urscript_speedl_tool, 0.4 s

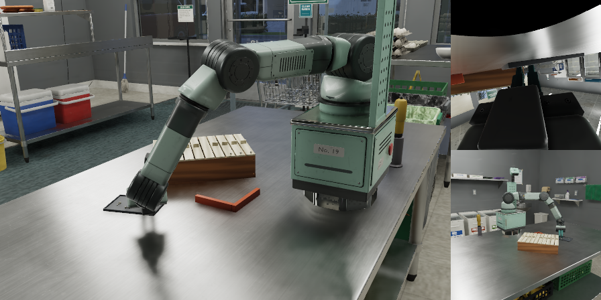R -226 490 1082, -19 49 85, -97 0 -22, 12. Camera 513, -1 31 95, 100 3 0

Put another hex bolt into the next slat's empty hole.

speedl(in_tool([0.004, -0.002, 0.008, 0.00, 0.00, 0.00]), a=5)
rq_move(223)
